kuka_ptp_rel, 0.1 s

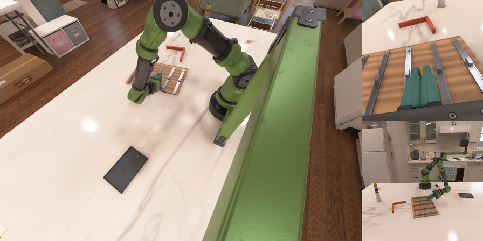R joints -32 48 3 108 -92 97 -52, 373 24 55, 18 -92 -36, -98 -19 0, 5. Camera 12 442 530, 24 -44 -87, -88 -48 0

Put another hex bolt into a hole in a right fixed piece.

PTP_REL {A1 3.58, A2 -4.05, A3 1.77, A4 3.38, A5 1.32, A6 -5.77, A7 0.33}
GRIP(3.4)
